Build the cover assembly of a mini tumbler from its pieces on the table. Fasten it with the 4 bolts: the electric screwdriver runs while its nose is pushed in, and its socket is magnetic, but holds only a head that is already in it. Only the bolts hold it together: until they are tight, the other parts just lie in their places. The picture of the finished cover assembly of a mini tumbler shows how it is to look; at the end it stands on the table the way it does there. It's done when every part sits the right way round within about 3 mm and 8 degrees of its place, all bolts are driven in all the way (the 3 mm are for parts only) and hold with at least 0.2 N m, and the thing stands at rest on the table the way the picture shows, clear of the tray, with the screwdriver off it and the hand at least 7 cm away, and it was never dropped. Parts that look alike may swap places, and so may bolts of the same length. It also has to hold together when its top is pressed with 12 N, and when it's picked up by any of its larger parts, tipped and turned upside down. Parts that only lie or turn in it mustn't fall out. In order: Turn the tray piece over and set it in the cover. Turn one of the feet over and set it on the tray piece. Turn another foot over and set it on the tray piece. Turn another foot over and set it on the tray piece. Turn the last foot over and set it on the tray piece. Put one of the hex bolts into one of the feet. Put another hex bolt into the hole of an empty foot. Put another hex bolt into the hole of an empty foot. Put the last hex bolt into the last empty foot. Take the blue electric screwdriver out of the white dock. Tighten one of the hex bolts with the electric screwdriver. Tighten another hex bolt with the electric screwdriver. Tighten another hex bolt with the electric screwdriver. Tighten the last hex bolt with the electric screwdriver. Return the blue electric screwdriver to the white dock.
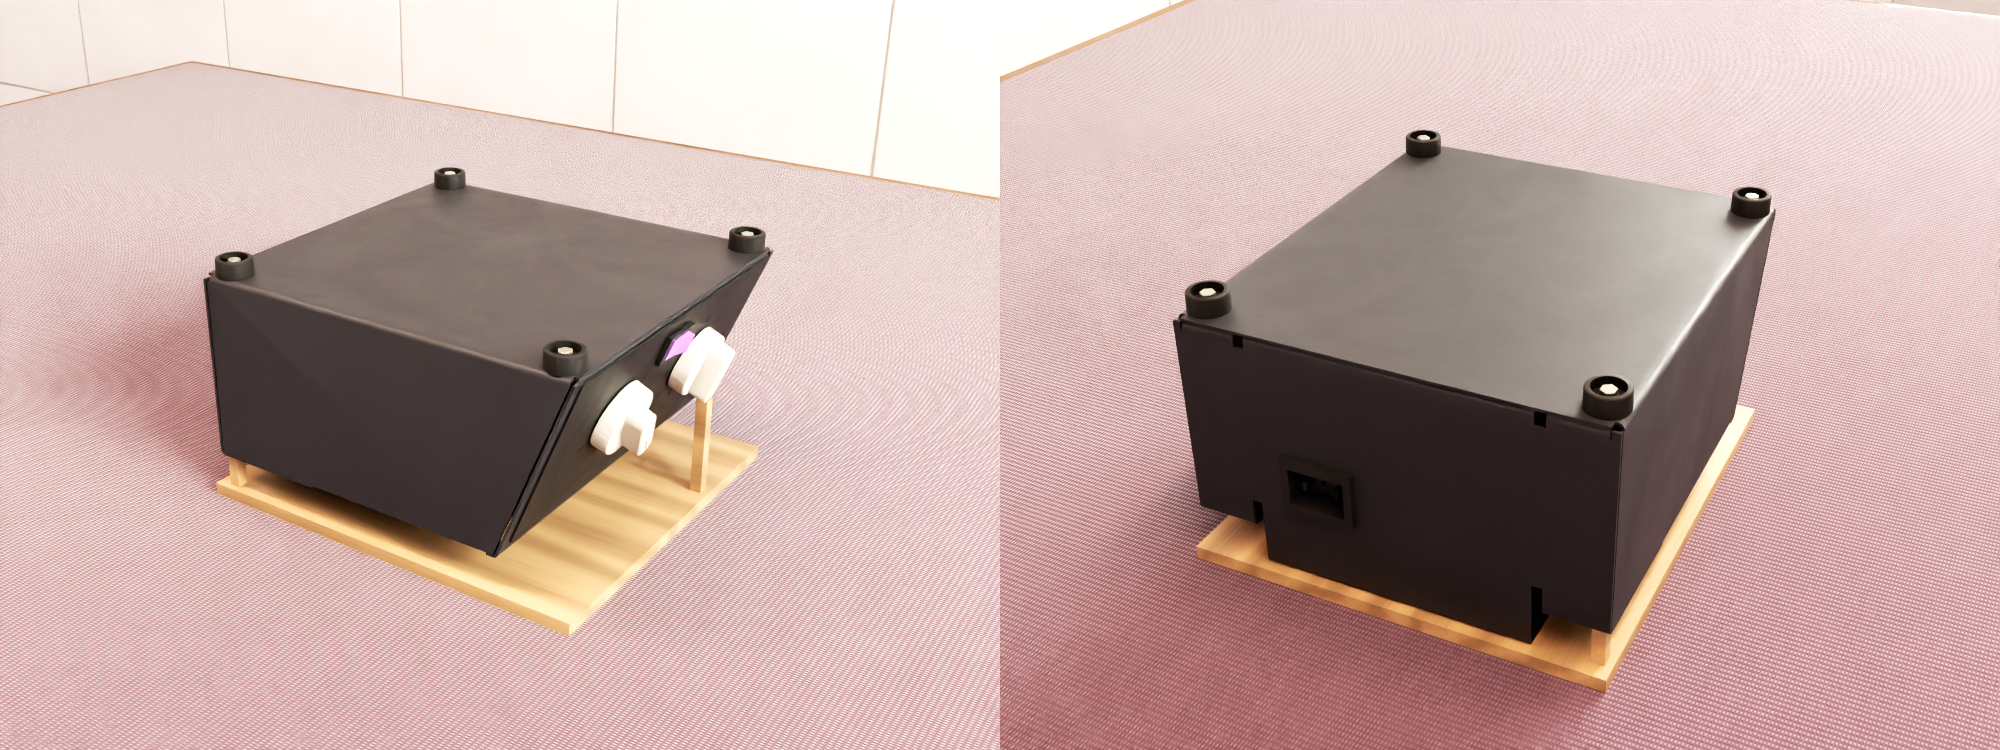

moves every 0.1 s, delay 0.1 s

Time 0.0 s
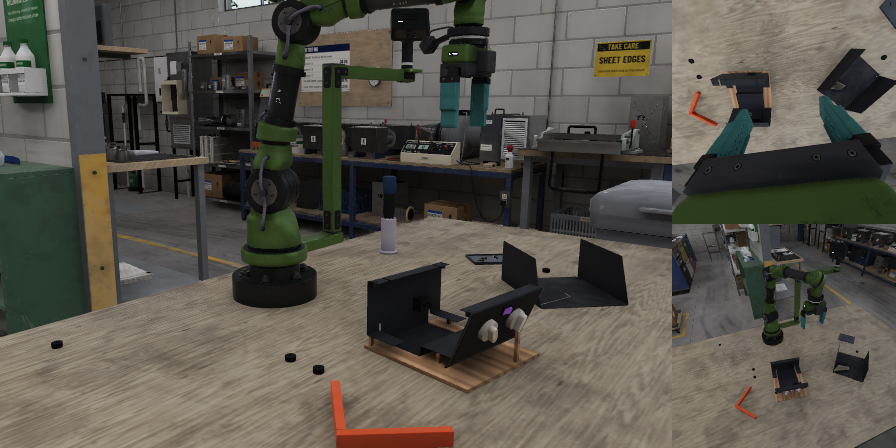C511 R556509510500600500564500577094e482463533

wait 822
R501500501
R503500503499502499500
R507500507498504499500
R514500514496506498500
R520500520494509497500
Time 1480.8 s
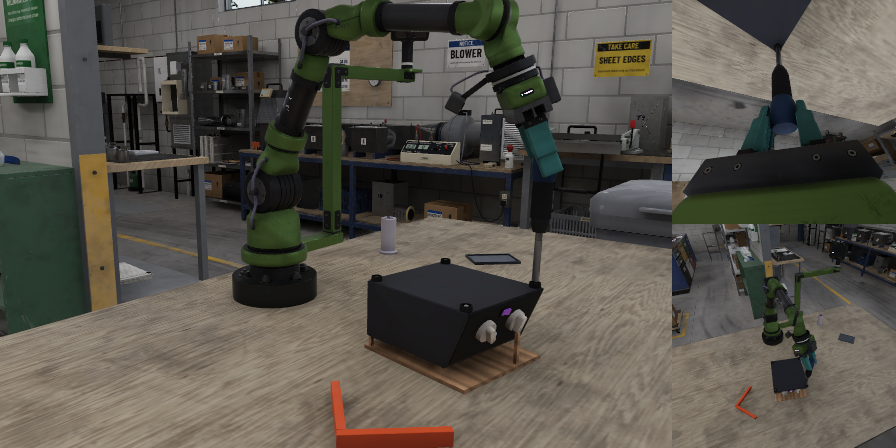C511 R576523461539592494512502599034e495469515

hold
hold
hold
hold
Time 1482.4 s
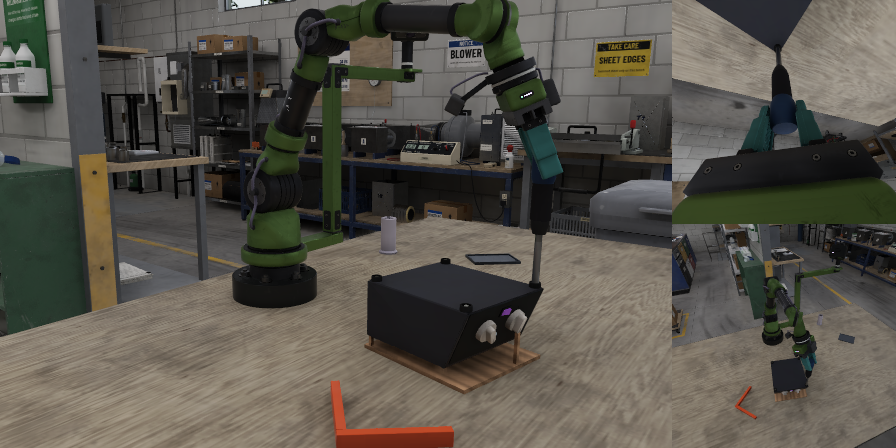C511 R576524461539592494512502599034e494469515

hold
R500505500
hold
hold
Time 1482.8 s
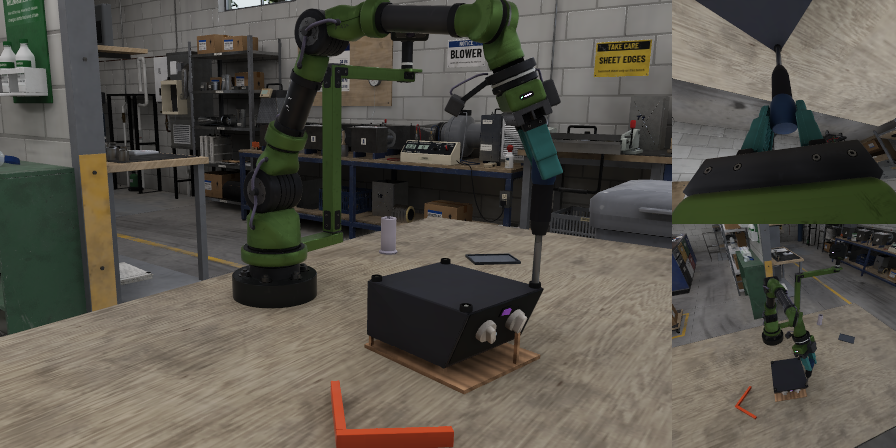C511 R576524461539592494512502599034e494469515

hold
R500505500
hold
hold
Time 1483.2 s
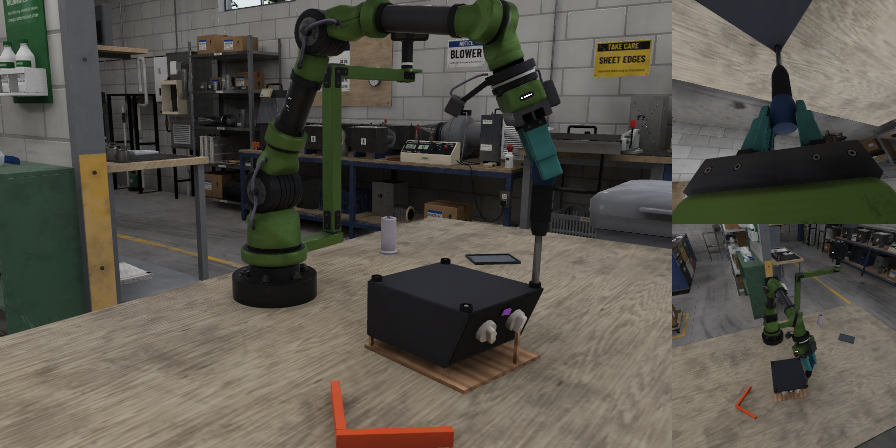C511 R576524461539592494512502599034e494469515

hold
hold
hold
R500505500
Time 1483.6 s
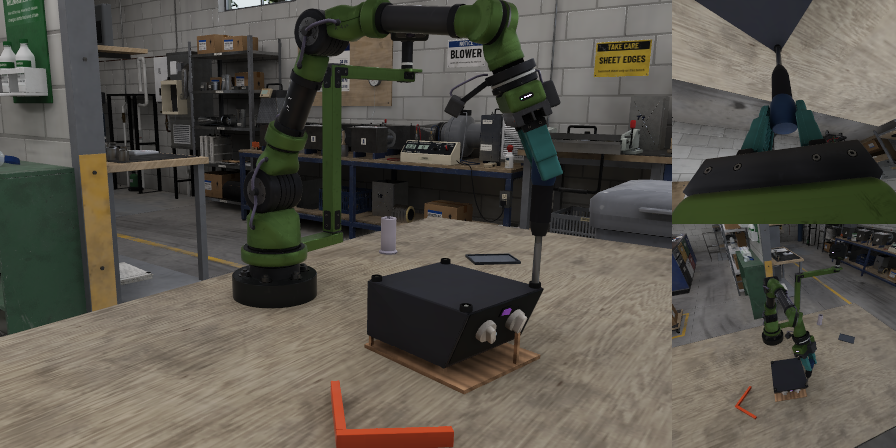C511 R576524461539592494512502599034e494469515

hold
hold
hold
hold
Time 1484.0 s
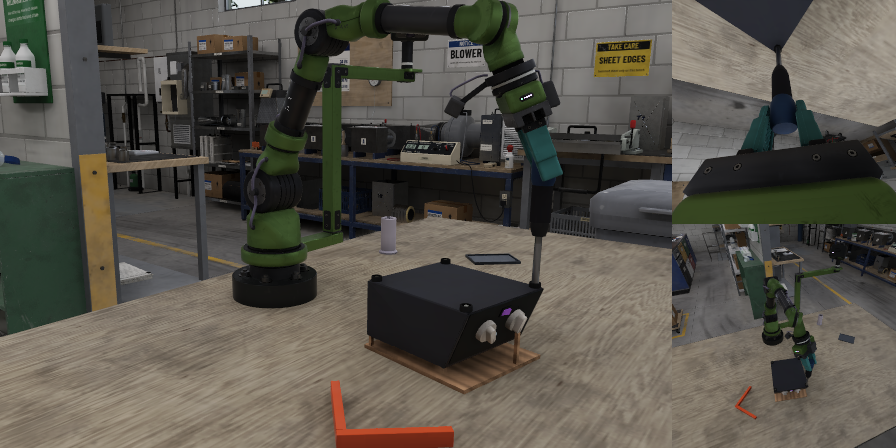C511 R576524461539592494511502599034e494469515

R500505500
hold
hold
hold
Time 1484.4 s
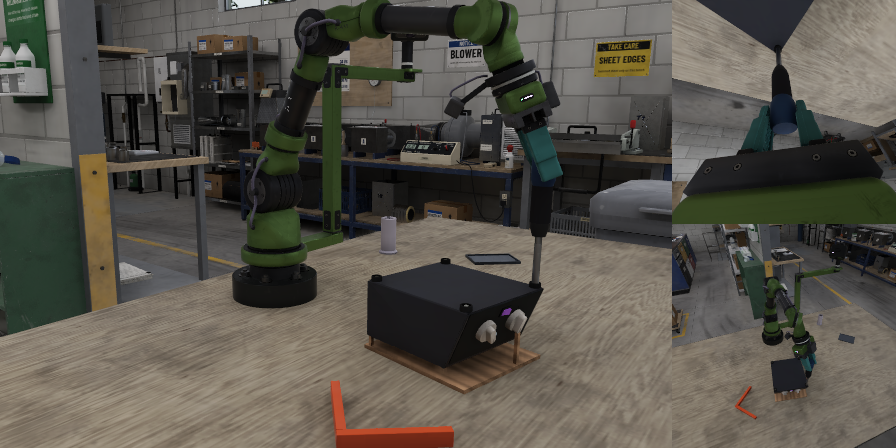C511 R576524461539592494511502599034e494469515

hold
hold
hold
Re498501495
hold
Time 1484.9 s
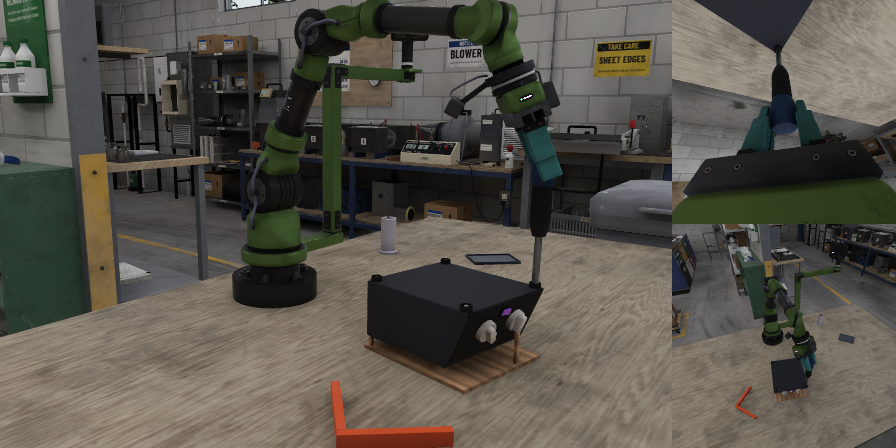C511 R576524461539592494512502599034e494469515

hold
hold
hold
hold
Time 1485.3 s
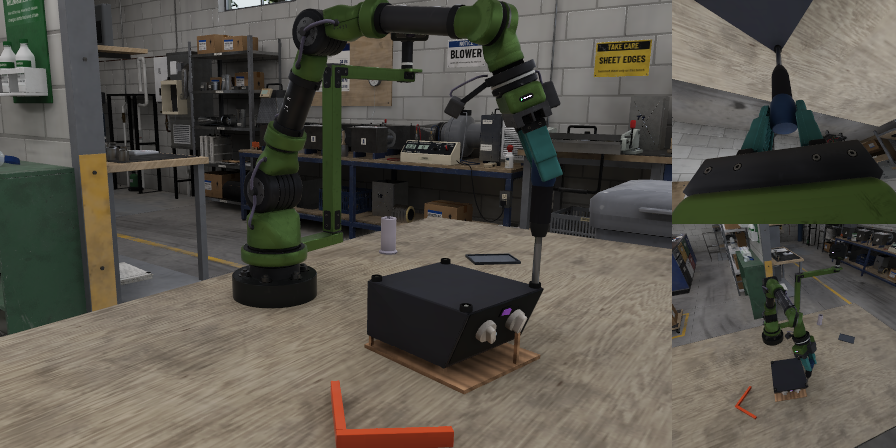C511 R576524461539592494512502599034e494469514

hold
hold
hold
hold
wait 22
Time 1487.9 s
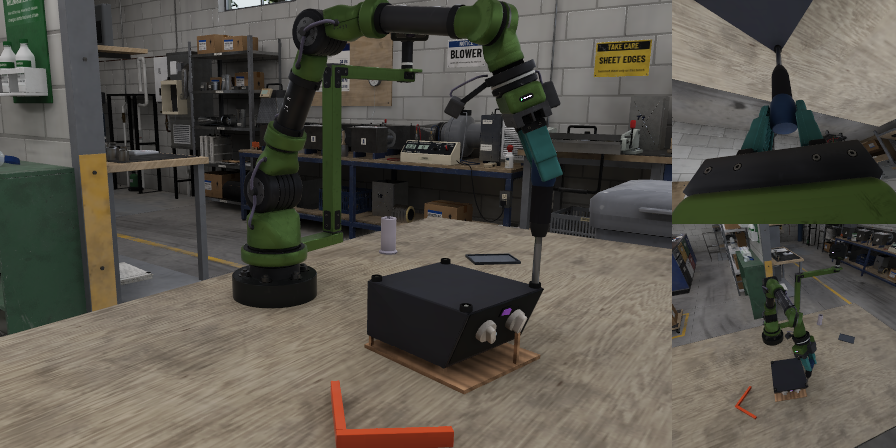C511 R576524461539592494512502599034e494469514

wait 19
R500503500
R500500500
R500496500
R500489500
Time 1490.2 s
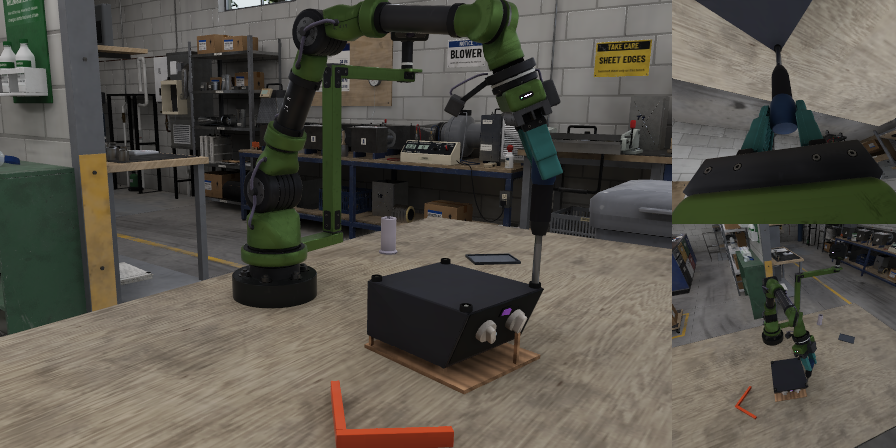C511 R576524461539592494512502599034e494469514

R500482504500499500500
R501482510500496501500
R502487518500492502500
R503493528501487502500
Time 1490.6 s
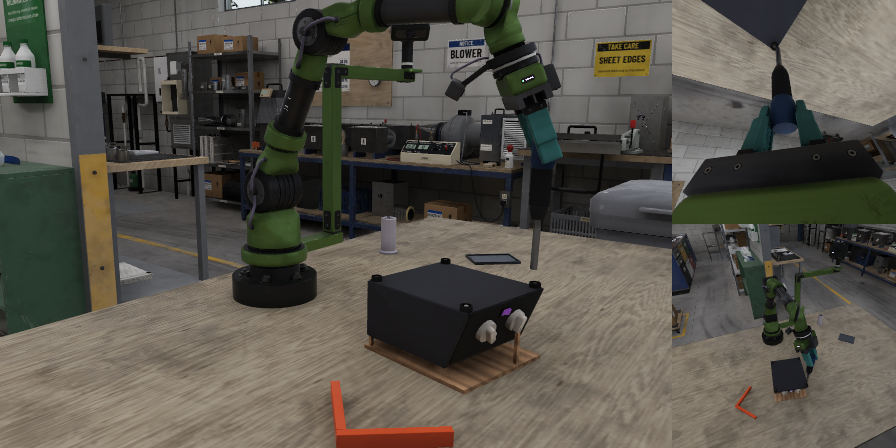C511 R576518463538592495508502600034e494469514

R503498536501484503500
R502501540501483504500
R502502541501482503500
R501502542501482503500
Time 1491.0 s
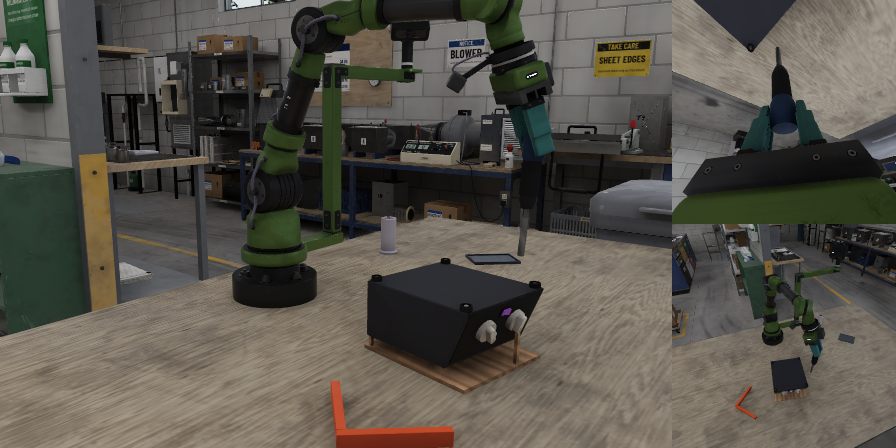C511 R577517479534594505485500599034e493468517

R500501542501482503500
R499501542501482503500
R499501542501482503500
R498502543501482503500
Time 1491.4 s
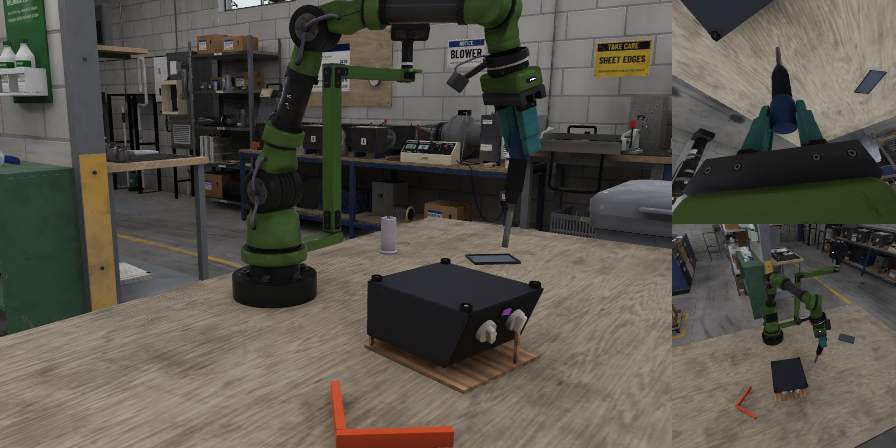C511 R577518497527595515458498591034e491466521

R497501542502482502500
R496501541501482502500
R495501541501482502500
R495501541501482502500
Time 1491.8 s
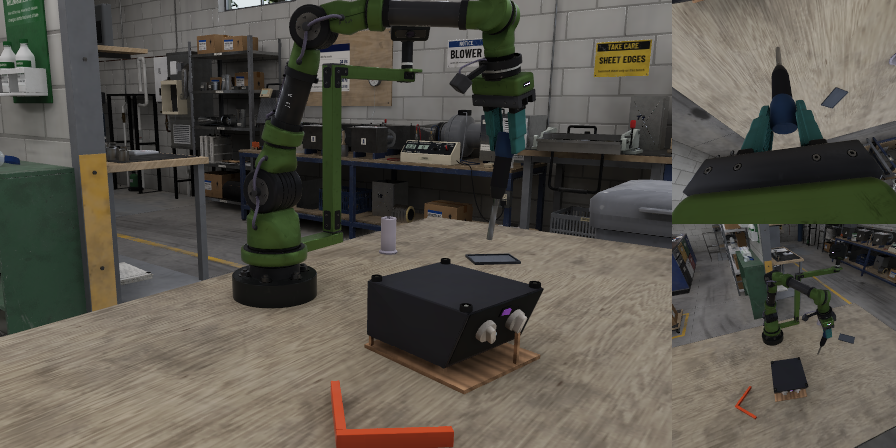C511 R576519515519596522436495576034e491466524

R494501541501482502500
R493500541501482502500
R492500541502482501500
R491501540502482501500
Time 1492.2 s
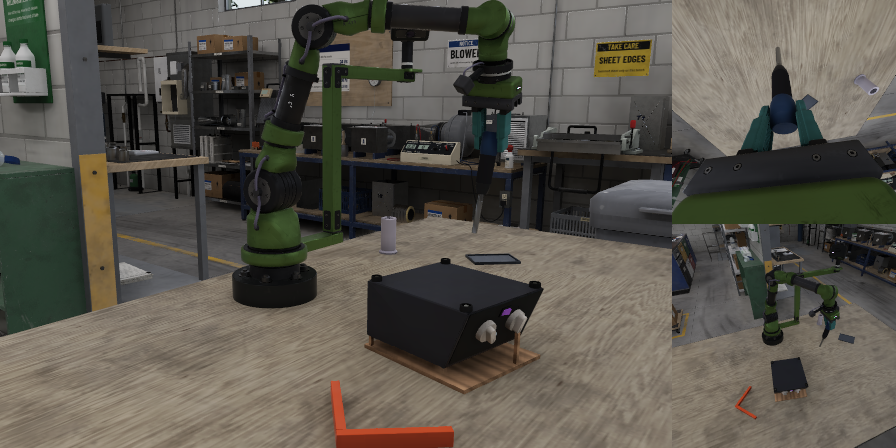C511 R573520533509596527418492556034e491465527

R491501540501482501500
R491501540501482501500
R490501540502482500500
R489501539502482500500
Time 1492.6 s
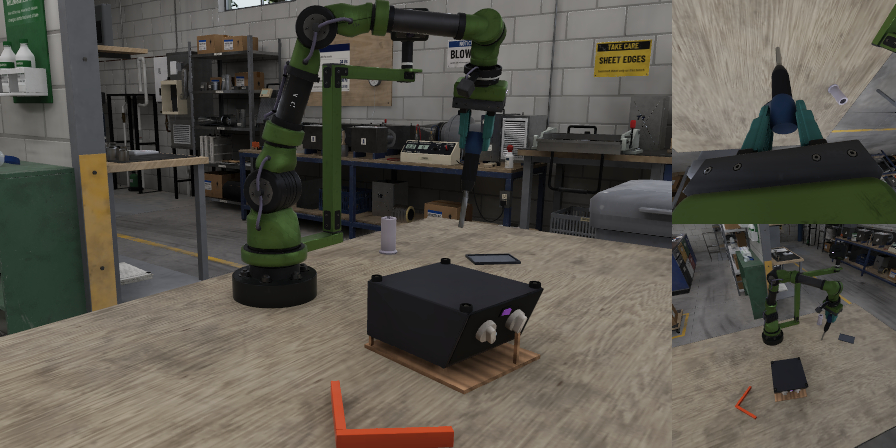C511 R569520551500595531406490531034e491465529

R488501538502482500500
R487502538502482500500
R486503538502482500500
R486502538502482500500
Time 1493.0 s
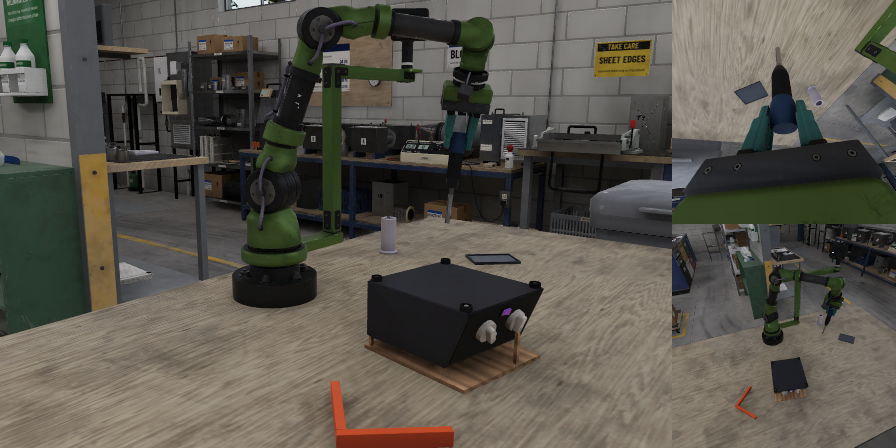C511 R564521567492594532401490504034e493465532

R486502538502482500500
R487502537502482499500
R487502536503482499500
R486501536503482499500
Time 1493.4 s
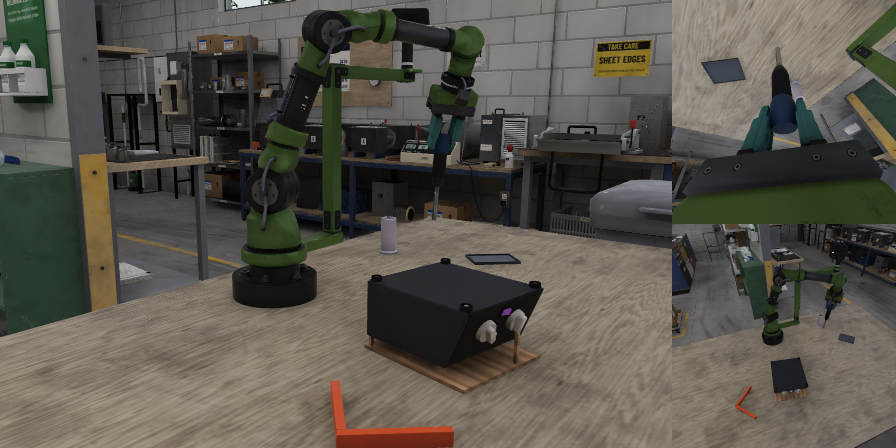C511 R558523584484594531403491477034e496466534

R485501535503482499500
R485501535503482499500
R484501534503483499500
R484501533503483499500
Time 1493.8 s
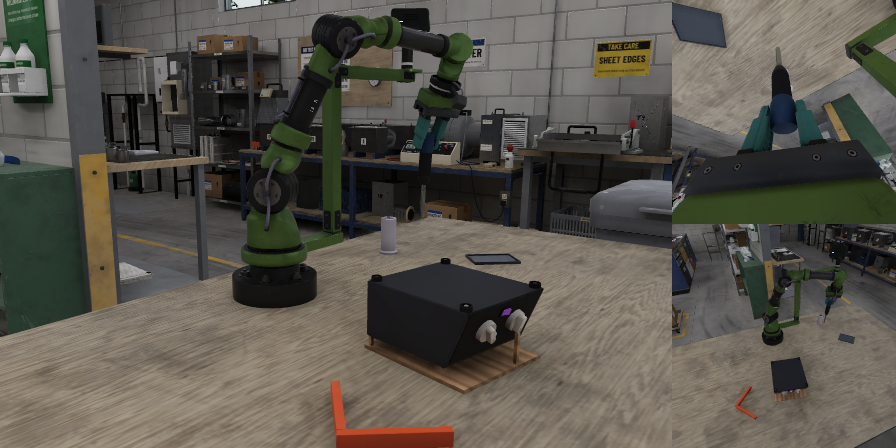C511 R552524599477593530413494451034e501468537

R484502531504483499500
R484502529504484499500
R484502527503487499500
R485503524502491499500
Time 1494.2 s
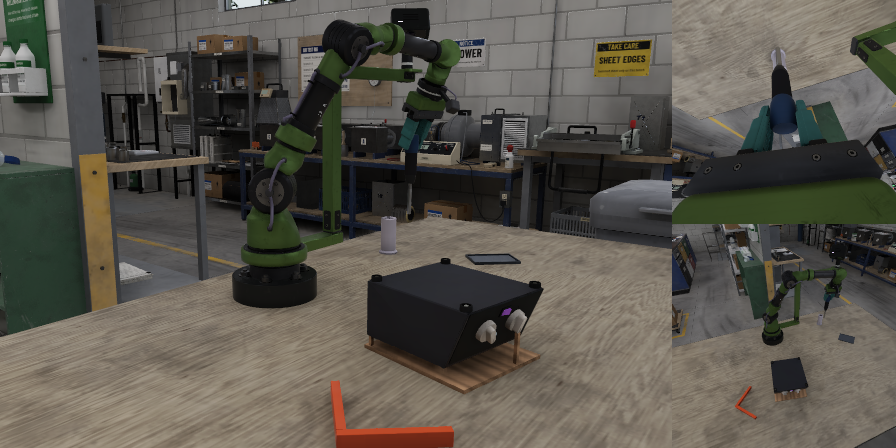C511 R544525612471591528427498432034e506471541

R485504520501494499500
R485504516501497500500
R486504514
R487504512500499500500
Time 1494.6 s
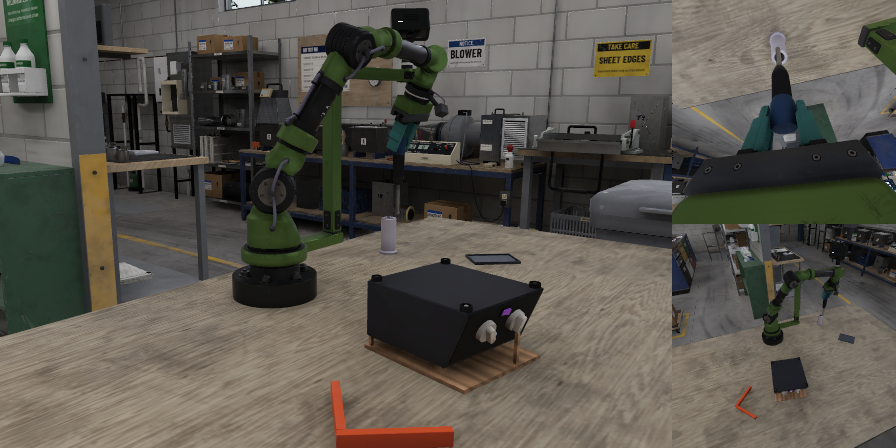C511 R538527621470591527433500426034e507472544

R488503510
R492502507
R495501504
hold
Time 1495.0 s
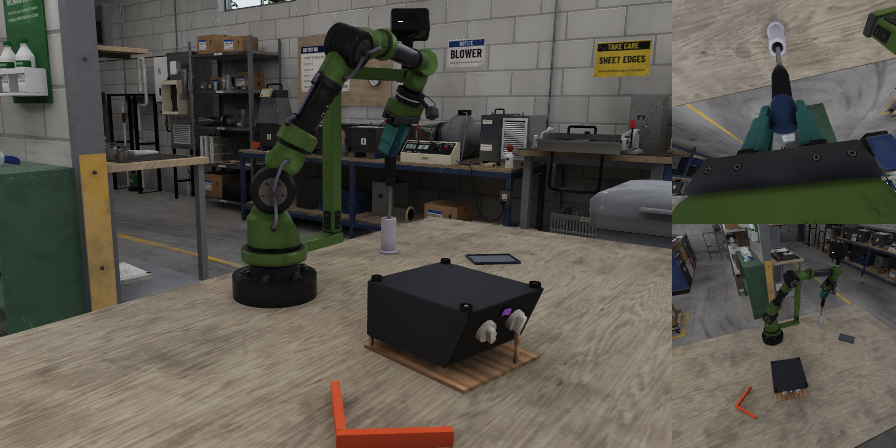C511 R534528624469591527433500425034e506472546

hold
hold
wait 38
R500503501
R500511501
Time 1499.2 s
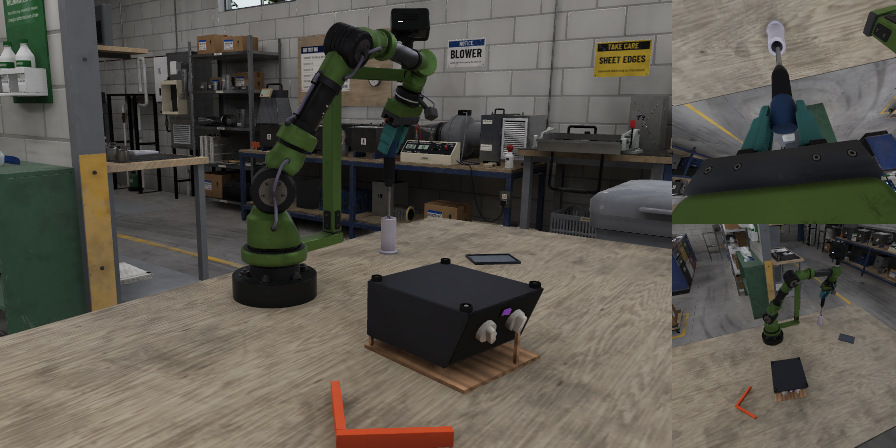C511 R533528625469591527433500425034e506471546

R501519501
R501525500
R500528500
R500529499
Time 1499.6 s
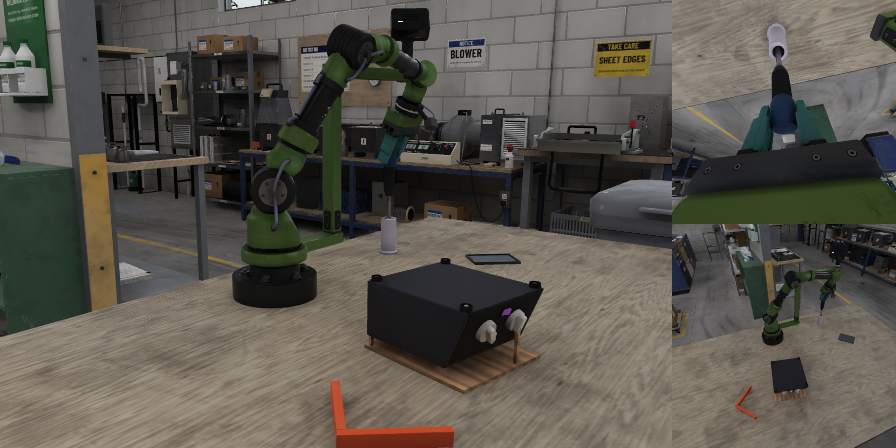C511 R534536625469591527433500425034e508473546

R500525499
R500520499
R500514500
R500510500
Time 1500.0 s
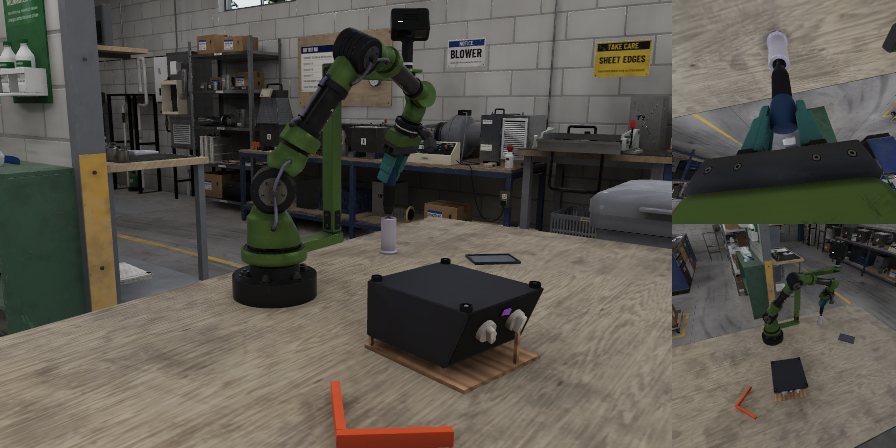C511 R533547625469591527433500425034e511474546

R500507500
R500504500
R500502500501500500500
hold
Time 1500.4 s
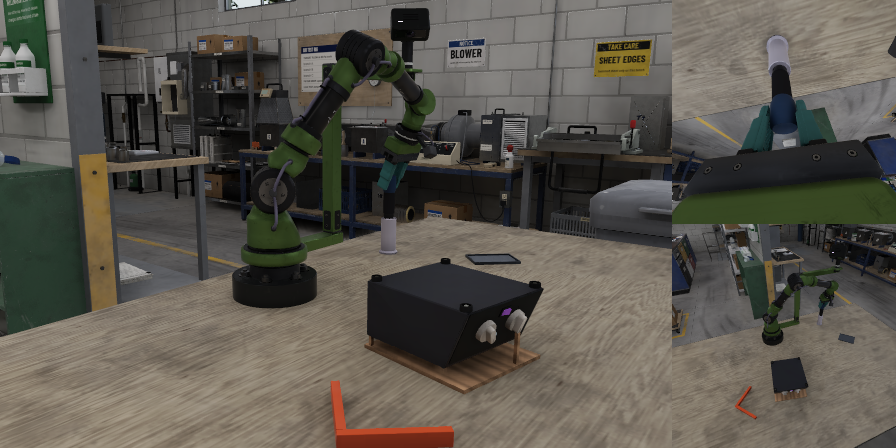C511 R534551625470592526433499426034e512475546

hold
R499499501
hold
hold
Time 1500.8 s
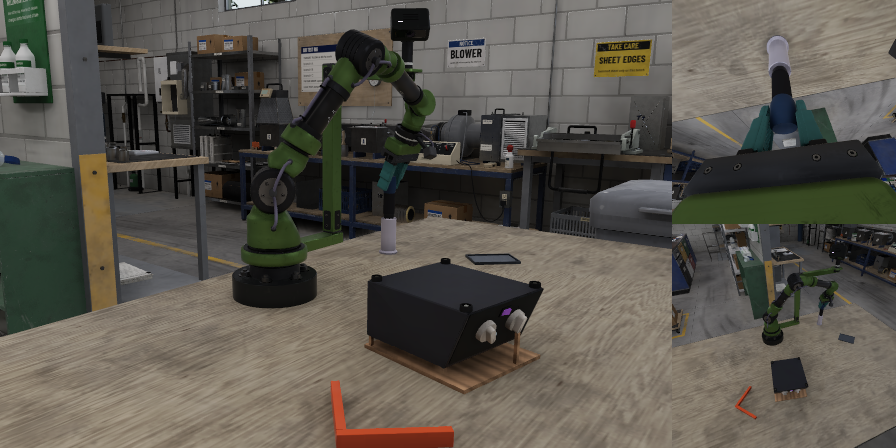C511 R534551625470591527433500426034e512475546

hold
R499500501501500501520
hold
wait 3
R501500500500500500500
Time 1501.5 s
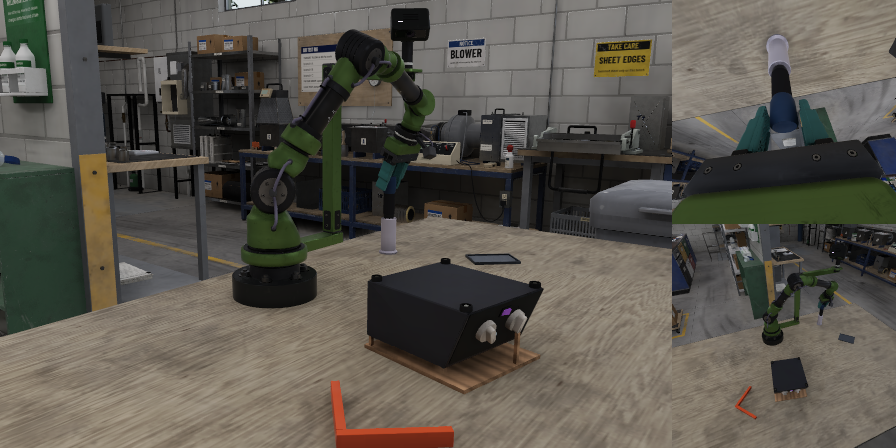C511 R533551625470591527433500426050e512475546

hold
hold
hold
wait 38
R501497499
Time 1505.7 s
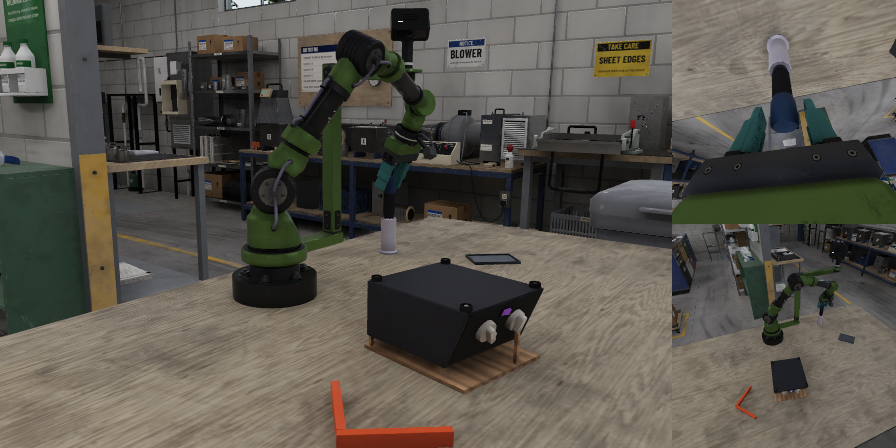C511 R534551625470591527433500426054e512475546

R502493498
R505486496
R506480495
R508477493
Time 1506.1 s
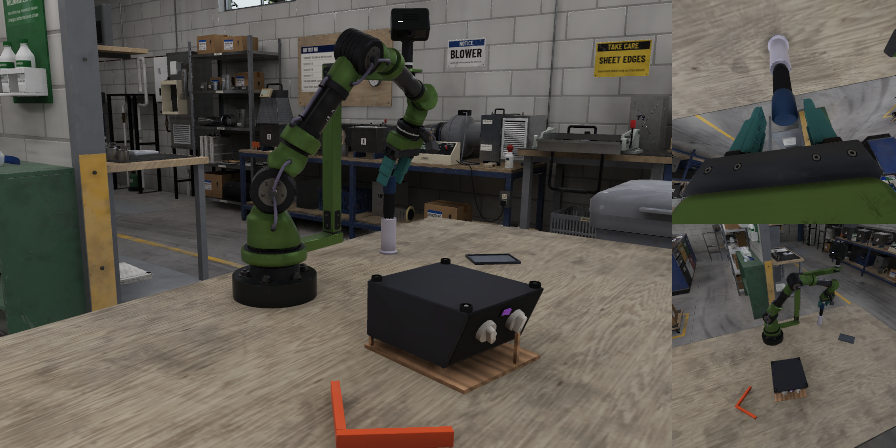C511 R535547624470591527433500426054e511474545

R508476493
R506481495
R504488497
R502495498
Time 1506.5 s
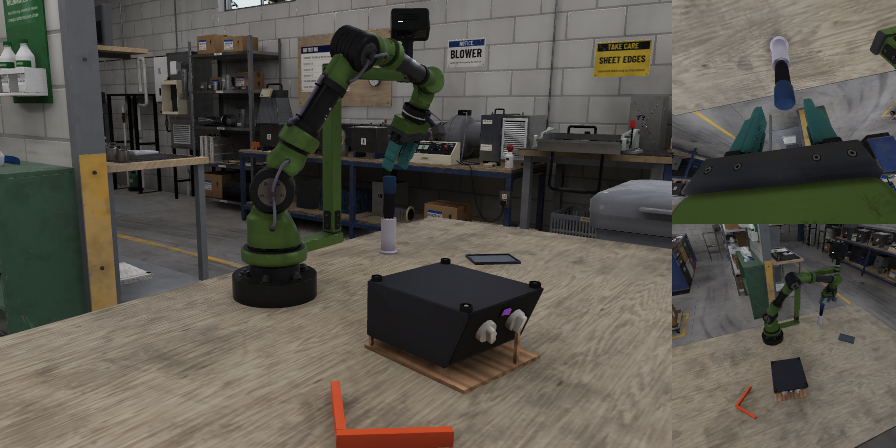C511 R538538621470591527433500426054e509473544

hold
R500500500
hold
hold
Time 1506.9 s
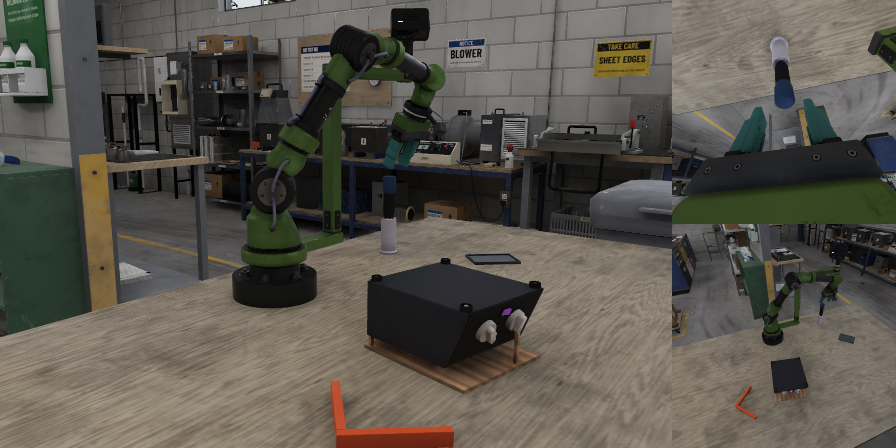C511 R538537621470591527433500426054e509473544

hold
hold
hold
hold
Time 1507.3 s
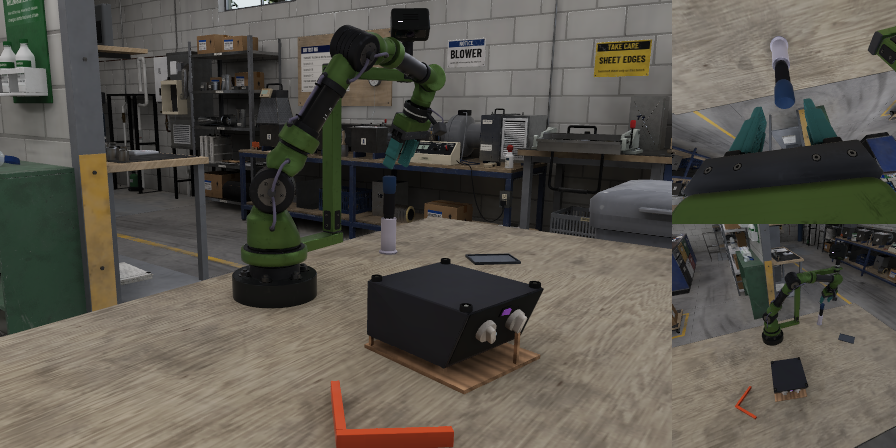C511 R538537621470591527433500426054e509473544

done
